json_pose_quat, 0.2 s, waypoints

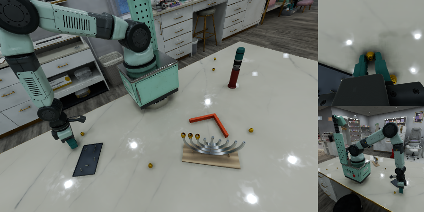R 43 -490 775, 1 -14 -99, -100 -9 0, 20. Camera 637 -253 1330, -67 29 -68, 51 84 -15
{"arm": {"position": [0.043, -0.490, 0.775], "rotation": [0.049, 0.738, -0.671, 0.054], "gripper": 0.020}}

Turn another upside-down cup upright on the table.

{"arm": {"rotation": [0.047, 0.738, -0.671, 0.054], "gripper": 0.014}}
